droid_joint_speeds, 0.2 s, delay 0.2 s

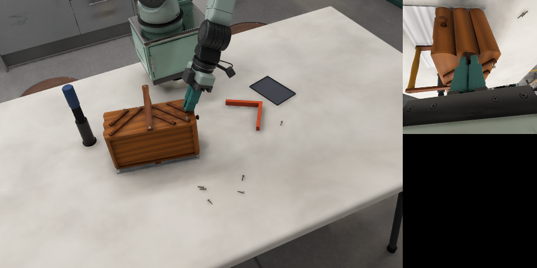R joints -46 46 -49 126 16 20 81, 396 -86 173, 7 -45 -89, 100 4 6, 6. Camera 1240 -337 920, -67 22 -70, 39 92 -8

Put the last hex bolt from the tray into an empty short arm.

[0.00, 0.00, 0.00, 0.00, 0.00, 0.00, 0.00, 0.77]
